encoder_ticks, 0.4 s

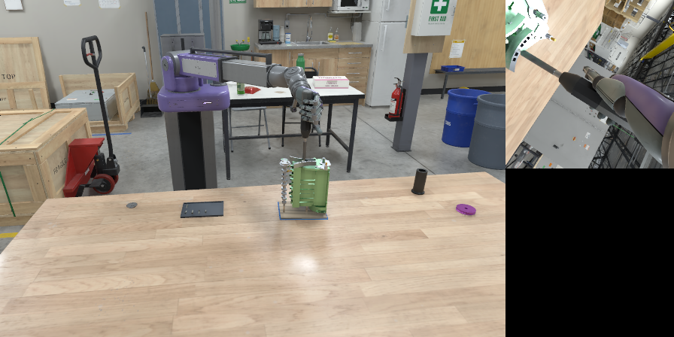R joints -37 91 236 -61 -41 -18, 836 398 344, 74 -60 -30, 60 79 -11, 0, tips 65 96 79, 21 45 90, 5 36 84, -11 33 78, -28 42 74. Torso joints 679. Base. Camera 1833 150 659, -90 9 -42, 11 99 -1
1631,3084,236,1356,1584,1845,0,65,96,79,21,45,90,5,36,84,-11,33,78,-28,42,74,679,0,0,2048

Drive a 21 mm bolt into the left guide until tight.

1632,3083,236,1360,1584,1844,0,64,96,80,21,43,85,5,36,79,-11,32,74,-28,42,73,679,0,0,2048
